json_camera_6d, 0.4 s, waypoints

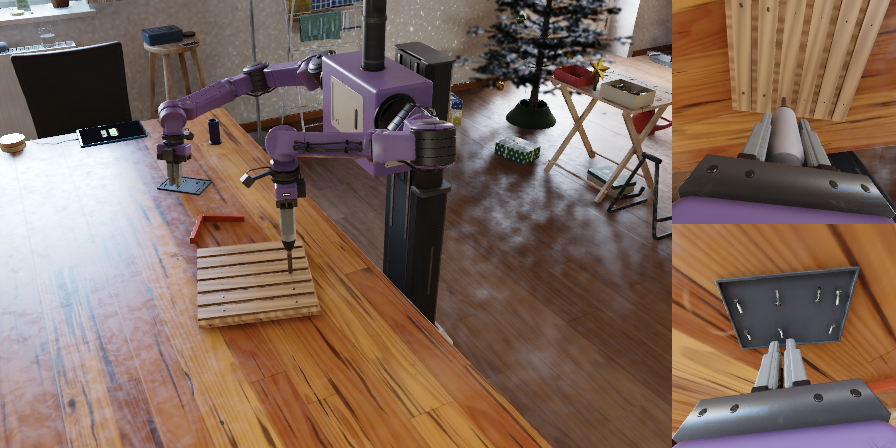R -507 -133 2064, -4 94 33, 98 9 -15, 10. L -116 1 1555, 0 85 52, -12 -51 85, 37. Base. Camera 987, 0 -86 -52
{"right": {"position": [-0.507, -0.133, 2.064], "rotation": [0.169, -0.324, 0.931, 0.985, 0.093, -0.146], "gripper": 0.010}, "left": {"position": [-0.116, 0.001, 1.555], "rotation": [-0.993, 0.063, -0.101, -0.119, -0.515, 0.849], "gripper": 0.037}, "base": [0.000, 0.000, 0.000]}

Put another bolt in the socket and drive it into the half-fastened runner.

{"right": {"position": [-0.507, -0.133, 2.064], "rotation": [0.169, -0.324, 0.931, 0.985, 0.093, -0.146], "gripper": 0.010}, "left": {"position": [-0.115, 0.003, 1.557], "rotation": [-0.993, 0.062, -0.100, -0.118, -0.515, 0.849], "gripper": 0.027}, "base": [0.000, 0.000, 0.000]}
